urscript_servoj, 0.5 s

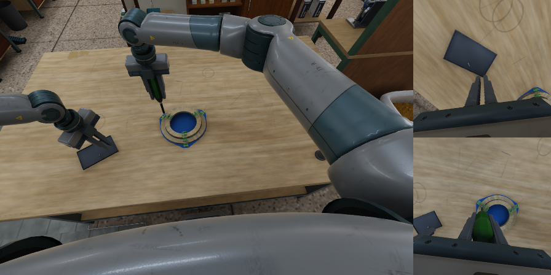R joints 83 -2 -90 70 -98 87 -107, 636 128 169, 2 1 -100, -1 -100 -1, 34. L joints 96 62 -128 117 -101 51 122, 493 351 61, 5 -14 -99, 91 -40 10, 10. Torso joints 738. Camera 123 -5 686, 50 -6 -86, -11 -99 0
servoj([1.4554, -0.0426, -1.5653, 1.2274, -1.7074, 1.5254, -1.8618]) # right
rq_move(188) # right
servoj([1.6747, 1.0875, -2.2334, 2.0346, -1.7629, 0.8956, 2.1235]) # left
rq_move(235) # left
set_torso([0.738])

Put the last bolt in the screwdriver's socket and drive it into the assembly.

servoj([1.4784, -0.0407, -1.5702, 1.2350, -1.6851, 1.5274, -1.8565]) # right
rq_move(208) # right
servoj([1.6649, 1.0735, -2.2413, 2.0161, -1.8060, 1.0226, 2.5593]) # left
set_torso([0.728])
